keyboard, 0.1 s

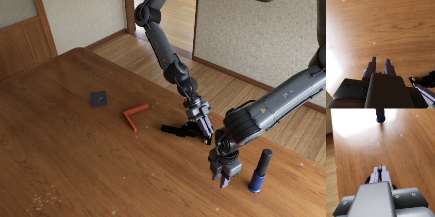R 185 841 802, 42 76 -49, -76 0 -65, 11. L 186 785 527, 0 100 1, -56 -1 83, 27. Base. Camera 1664, 0 66 75, 100 0 0

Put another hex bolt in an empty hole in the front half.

R> d1 f1 s1 x11
